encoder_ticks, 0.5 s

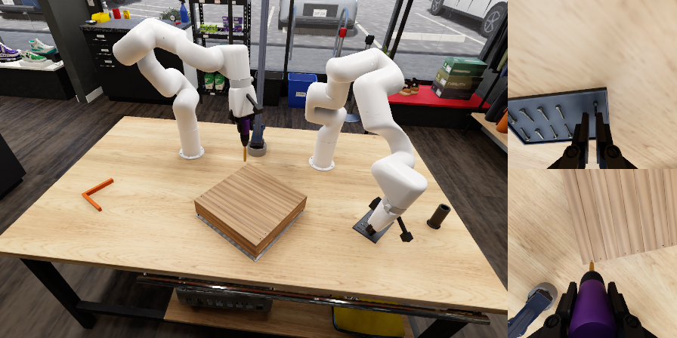R joints 93 -37 -26 138 -23 68 34, 250 -30 294, 15 13 -98, 69 -73 1, 36. L joints 16 24 -37 124 23 49 4, 479 472 42, -14 -11 -98, 65 -76 -1, 8. Camera 1147 87 807, -78 -7 -63, -11 99 3
3110,1623,1749,3619,1787,2819,2439,36,2231,2316,1626,3461,2314,2605,2090,8

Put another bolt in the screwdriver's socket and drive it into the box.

3117,1618,1737,3635,1774,2806,2446,0,2231,2316,1626,3461,2314,2605,2090,10
